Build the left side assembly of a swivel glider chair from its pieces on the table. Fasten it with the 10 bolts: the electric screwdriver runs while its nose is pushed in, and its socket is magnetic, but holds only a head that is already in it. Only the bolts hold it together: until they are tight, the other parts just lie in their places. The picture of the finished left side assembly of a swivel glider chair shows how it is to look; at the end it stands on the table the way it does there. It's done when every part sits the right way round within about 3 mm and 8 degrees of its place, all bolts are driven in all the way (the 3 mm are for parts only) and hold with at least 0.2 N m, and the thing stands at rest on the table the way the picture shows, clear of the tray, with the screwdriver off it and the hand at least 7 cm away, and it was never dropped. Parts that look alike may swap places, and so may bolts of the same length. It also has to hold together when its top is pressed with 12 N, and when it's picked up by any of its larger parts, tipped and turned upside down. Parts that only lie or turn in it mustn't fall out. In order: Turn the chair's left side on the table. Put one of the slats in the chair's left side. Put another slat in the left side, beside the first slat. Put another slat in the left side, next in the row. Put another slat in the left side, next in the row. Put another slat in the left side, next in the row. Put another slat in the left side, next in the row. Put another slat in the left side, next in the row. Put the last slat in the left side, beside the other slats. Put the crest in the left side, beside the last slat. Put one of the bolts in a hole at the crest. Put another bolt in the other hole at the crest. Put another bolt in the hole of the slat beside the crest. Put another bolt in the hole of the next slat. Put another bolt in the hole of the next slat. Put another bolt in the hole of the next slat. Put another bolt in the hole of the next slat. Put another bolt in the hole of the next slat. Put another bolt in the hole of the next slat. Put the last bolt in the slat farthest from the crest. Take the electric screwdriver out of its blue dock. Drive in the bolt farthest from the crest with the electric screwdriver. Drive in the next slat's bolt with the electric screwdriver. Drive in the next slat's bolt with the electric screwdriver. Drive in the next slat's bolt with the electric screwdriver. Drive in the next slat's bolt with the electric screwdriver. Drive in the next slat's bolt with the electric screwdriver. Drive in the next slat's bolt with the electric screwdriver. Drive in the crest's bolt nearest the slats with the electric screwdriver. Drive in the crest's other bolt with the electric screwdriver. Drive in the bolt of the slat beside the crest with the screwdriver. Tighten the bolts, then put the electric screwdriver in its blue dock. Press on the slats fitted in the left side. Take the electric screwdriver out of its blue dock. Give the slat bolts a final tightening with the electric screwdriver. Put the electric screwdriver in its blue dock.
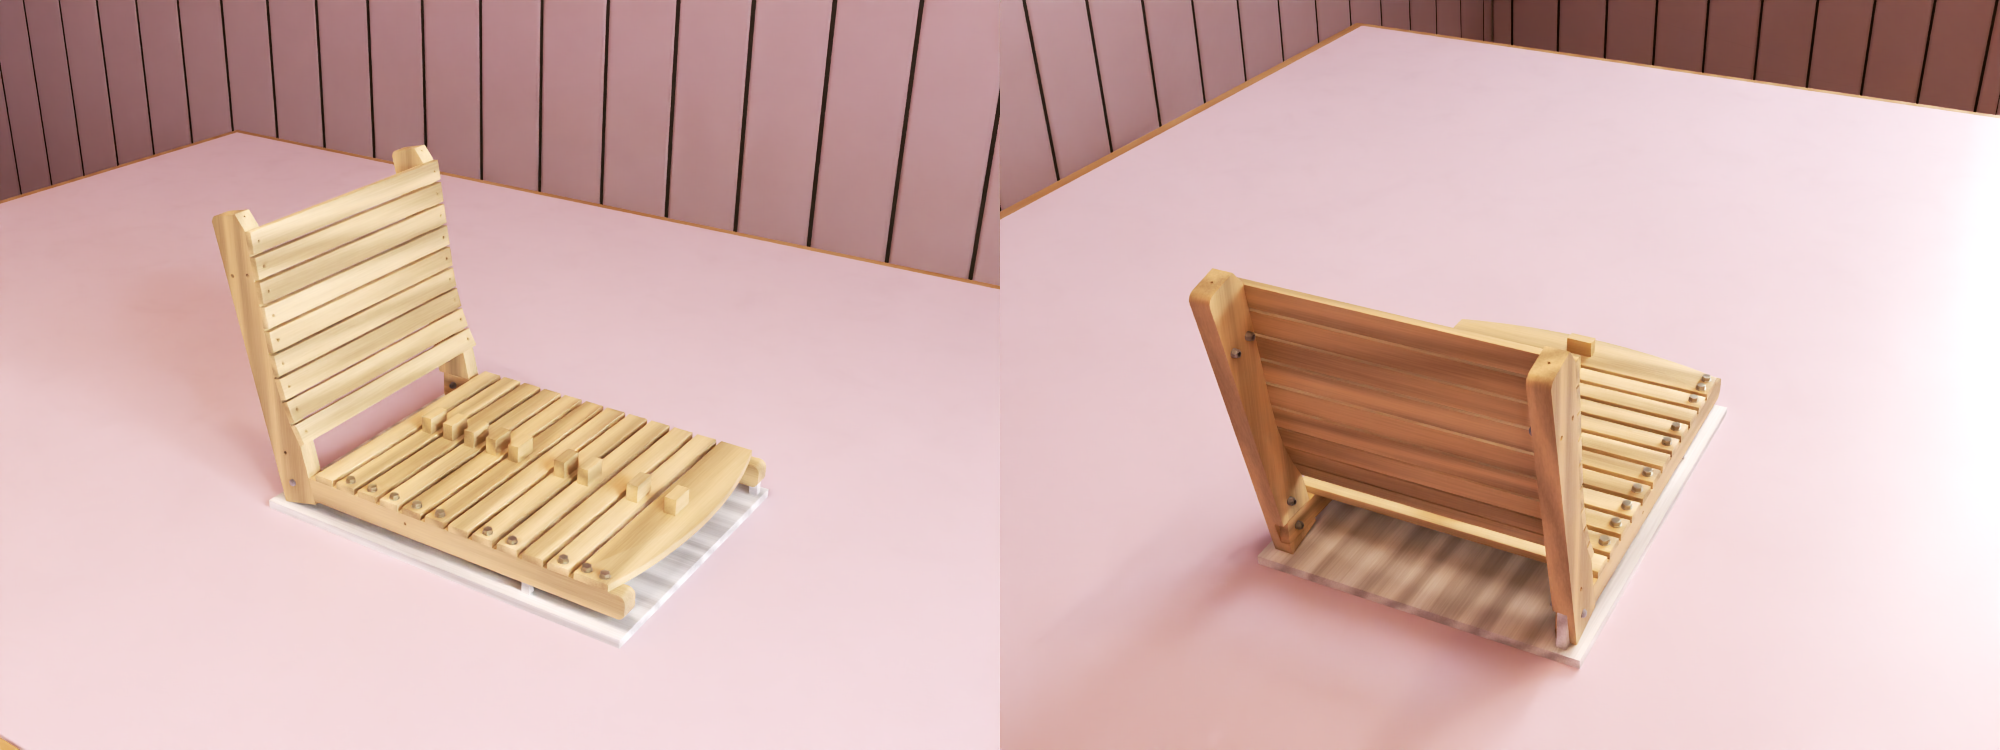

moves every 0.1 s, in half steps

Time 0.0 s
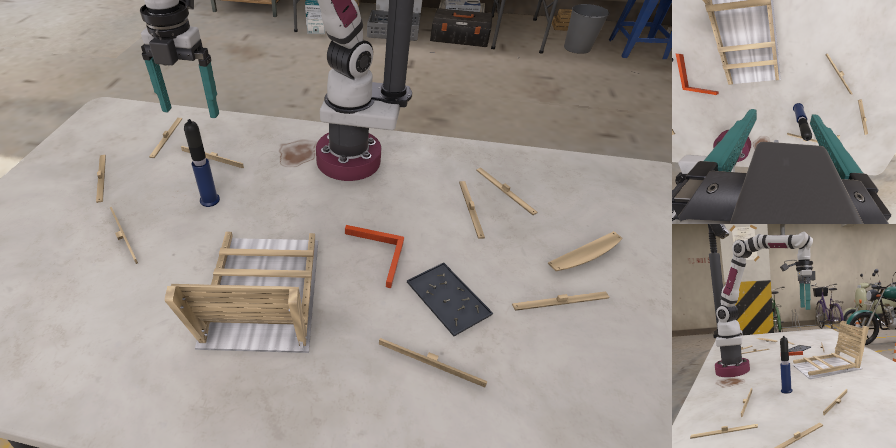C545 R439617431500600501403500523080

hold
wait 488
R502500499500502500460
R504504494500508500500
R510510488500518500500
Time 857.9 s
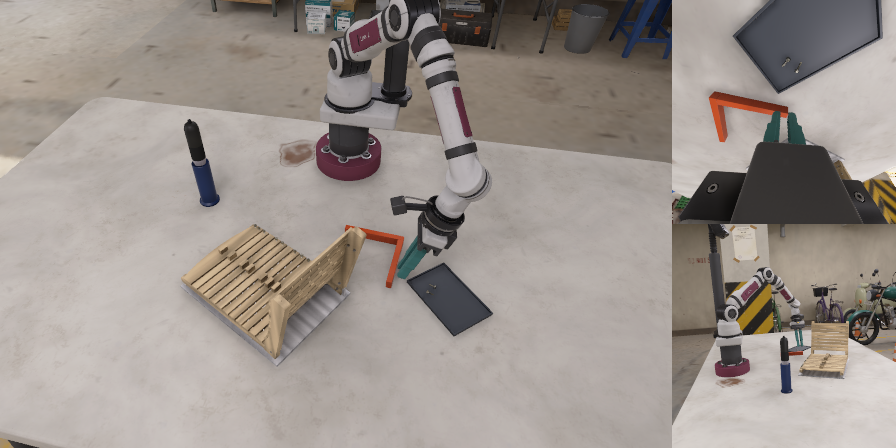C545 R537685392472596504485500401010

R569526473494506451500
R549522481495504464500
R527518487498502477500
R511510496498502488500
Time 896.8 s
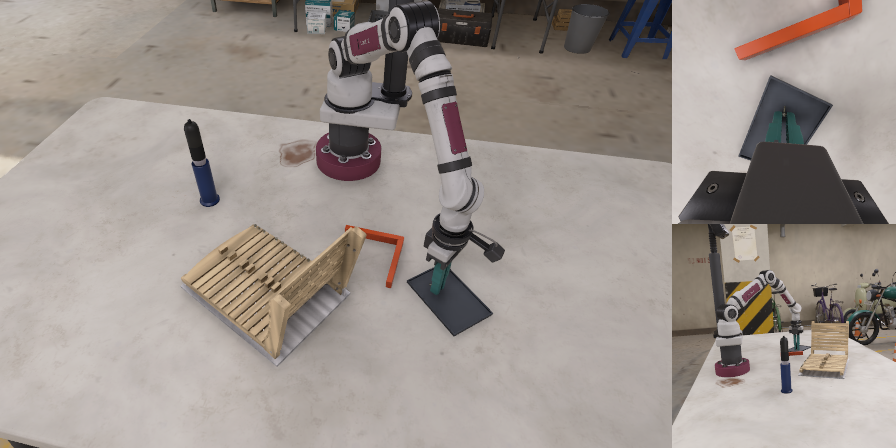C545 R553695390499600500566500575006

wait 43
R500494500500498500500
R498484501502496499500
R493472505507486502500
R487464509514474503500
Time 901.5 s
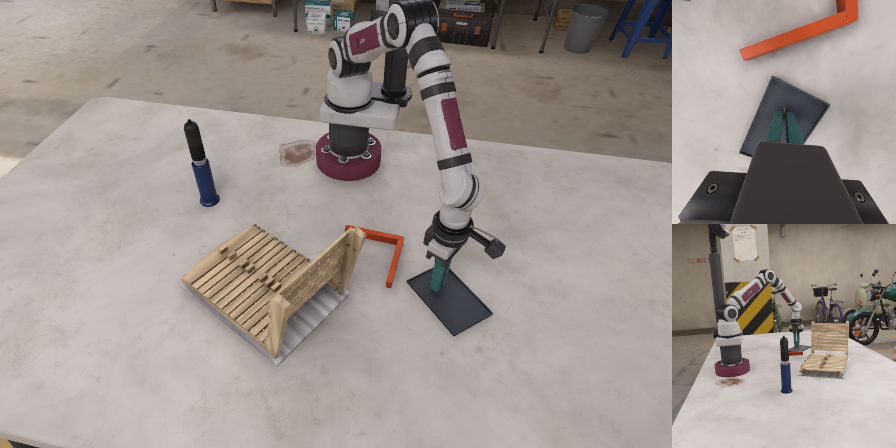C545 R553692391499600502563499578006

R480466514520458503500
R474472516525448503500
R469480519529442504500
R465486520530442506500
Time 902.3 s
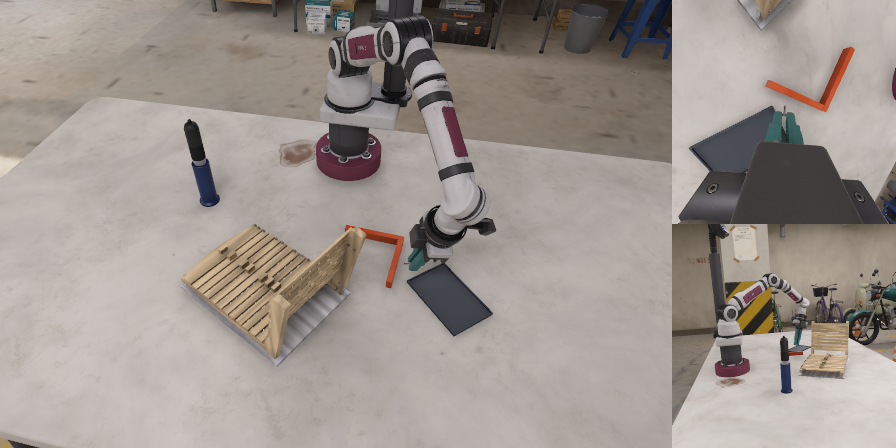C545 R539683398481593533494465594006

R455494517534438504500
R456492513534440504500
R458492512534440506500
R456490513536440505500
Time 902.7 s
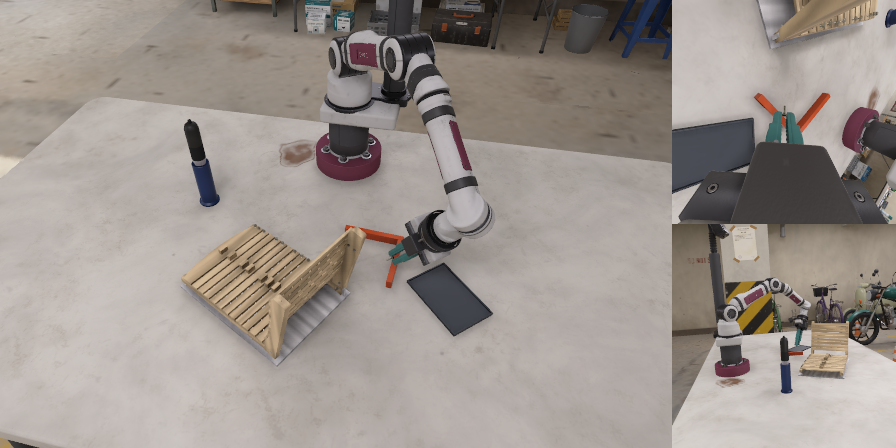C545 R530682401463583542458445572006

R456490513536440505500
R455488511539442506500
R456488508542442508500
R457490506542442508500
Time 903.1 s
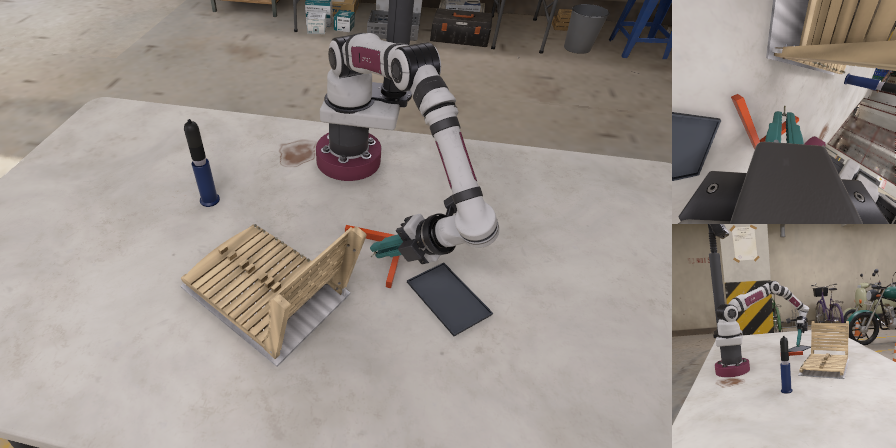C545 R521679403443569544438429533006

R458490503543444507500
R460490501546444508500
R461490500547444510500
R463488499547446510500
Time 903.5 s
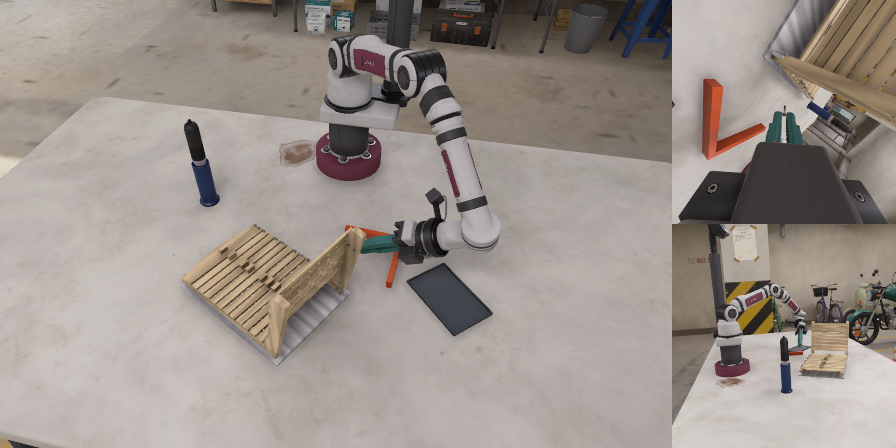C545 R513677403424553537438423484006

R466488496547448510500
R466488494549448511500
R464490490550448513500
R466490490550450513500
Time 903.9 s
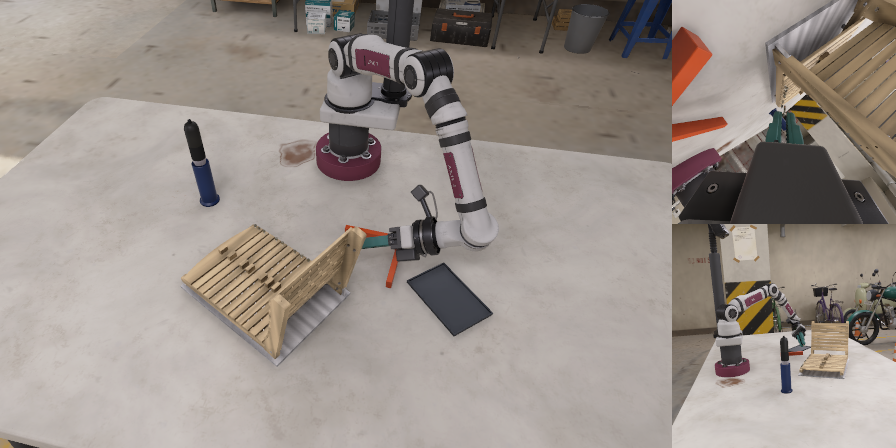C545 R506675402410537522458433439006

R470490488552452512500
R472492487553454514500
R473494487553454514500
R475498486553454514500
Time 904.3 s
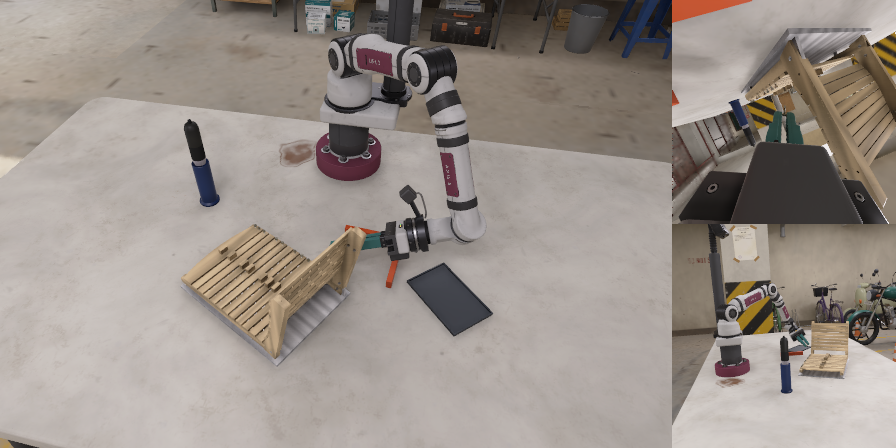C545 R499673399403524501489460409006

R477508485551456515500
R478522487548460514500
R484532491536470510500
R491536493524480506500
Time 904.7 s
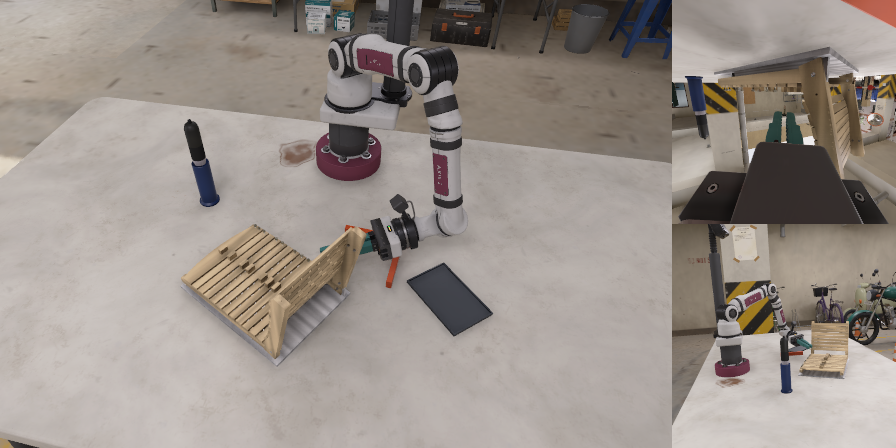C545 R495677397403518481518492402006

R496530495511490502500
R497522499504496500500
hold
hold
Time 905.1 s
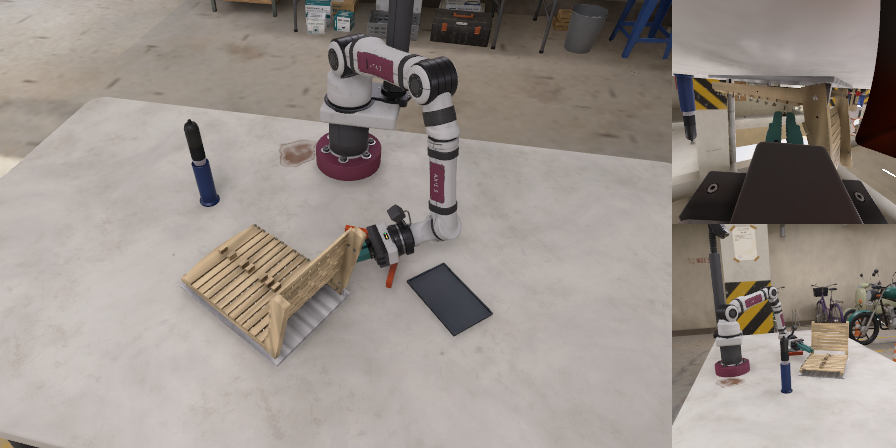C545 R495682396404518478522498403006

R500500500
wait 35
R501502502
R499504503
R498504501
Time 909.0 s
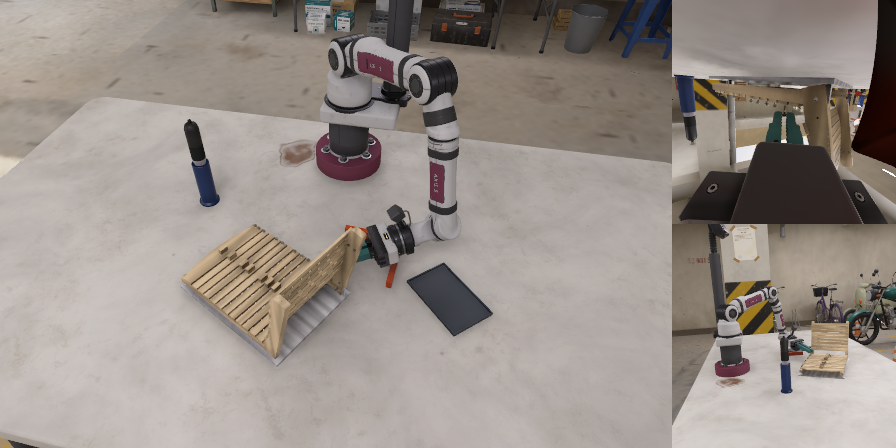C545 R495682396404518478522498403006

R499504498
R502506499
hold
hold
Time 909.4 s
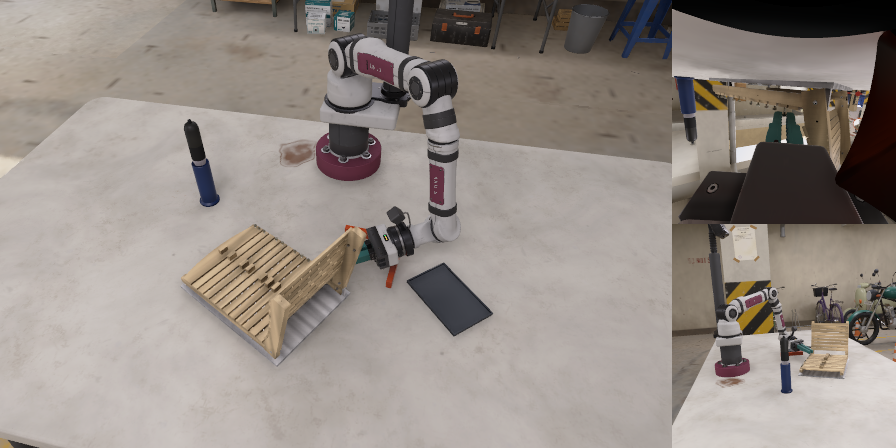C545 R495683396404518478522498403006

hold
hold
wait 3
R500502500
R498506501
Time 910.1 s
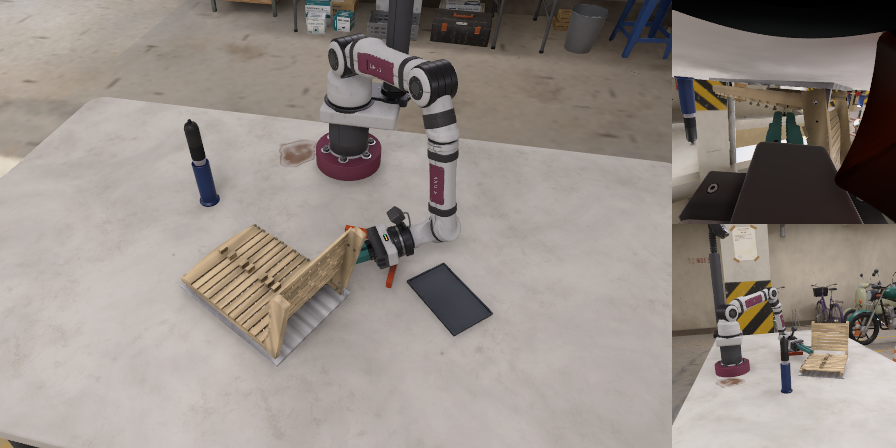C545 R495683396404518478522498403006

R498508501
R498508501
R500506500
hold
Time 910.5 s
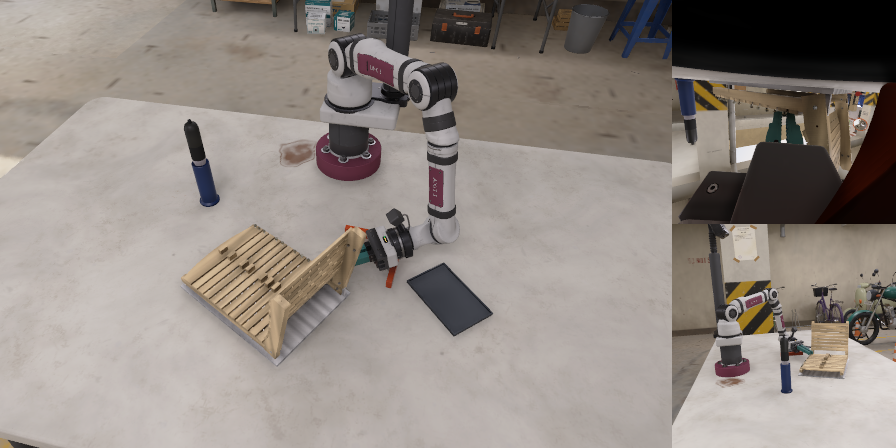C545 R494684396404518478522498403006

hold
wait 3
R500504500499500498506
hold
hold
